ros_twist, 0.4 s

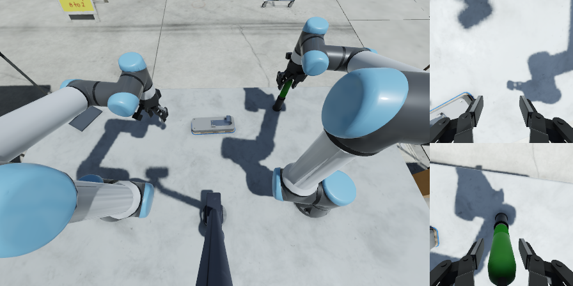R 554 -355 173, 2 0 -100, 13 -99 0, 59. L 400 245 157, 0 0 -100, 46 89 0, 61. Camera -96 -1 845, 46 -1 -89, -2 -100 0

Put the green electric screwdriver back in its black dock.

right_twist: {linear: {x: 0.002, y: 0.000, z: 0.085}, angular: {x: 0.00, y: 0.00, z: 0.00}}
right_gripper: {position: 0.059}
left_twist: {linear: {x: 0.000, y: 0.000, z: 0.000}, angular: {x: 0.00, y: 0.00, z: 0.00}}
left_gripper: {position: 0.061}
